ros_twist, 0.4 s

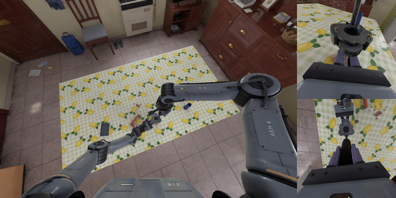R 388 -91 288, 0 0 -100, 78 63 0, 32. L 372 -66 51, 55 -79 -28, -82 -57 0, 15. Base. Head 0 69. Camera 216 0 984, 36 0 -93, 0 -100 0

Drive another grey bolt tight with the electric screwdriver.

right_twist: {linear: {x: 0.003, y: 0.036, z: 0.055}, angular: {x: 0.00, y: 0.00, z: 0.00}}
right_gripper: {position: 0.000}
left_twist: {linear: {x: 0.000, y: 0.000, z: 0.000}, angular: {x: 0.00, y: 0.00, z: 0.00}}
left_gripper: {position: 0.000}
cmd_vel: {linear: {x: 0.000, y: 0.000}, angular: {z: 0.000}}
head: {pan: 0.00, tilt: 0.00}
